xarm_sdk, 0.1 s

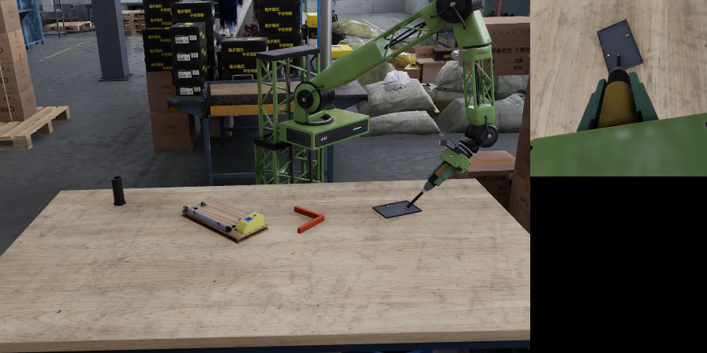R 658 6 94, -33 -65 -68, -89 45 0, 34. Base. Camera 1662 -1599 845, -72 59 -37, 64 76 -3
arm.set_servo_cartesian([657.9, 5.9, 94.2, 179.9, -47.1, -116.8])
arm.set_gripper_position(277)
base.move(0.0, 0.0, 0.0)

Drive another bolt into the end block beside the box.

arm.set_servo_cartesian([649.5, 6.6, 94.2, 179.5, -46.4, -112.0])
arm.set_gripper_position(195)
base.move(0.0, 0.1, 0.0)
